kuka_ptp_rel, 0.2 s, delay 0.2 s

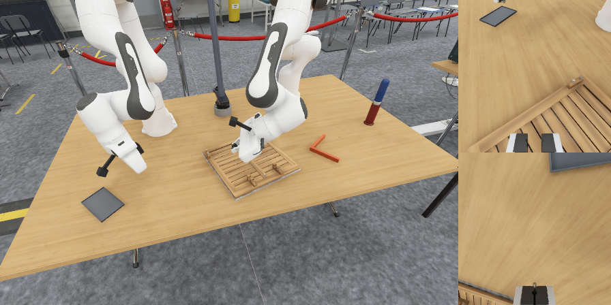R joints -42 4 33 151 24 26 -152, 488 -418 888, 7 21 -98, -85 -50 -17, 2. L joints 24 25 10 119 74 49 45, 501 -54 910, -24 -77 -60, -95 31 -1, 12. Camera 1155 -205 1467, -74 14 -65, 23 97 -5

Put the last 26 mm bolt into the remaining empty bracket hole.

R: PTP_REL {A1 3.54, A2 -3.00, A3 1.48, A4 1.24, A5 11.51, A6 2.52, A7 1.94}
R: GRIP(0.0)
L: PTP_REL {A1 0.45, A2 1.66, A3 0.52, A4 -1.29, A5 0.96, A6 -0.49, A7 -0.36}
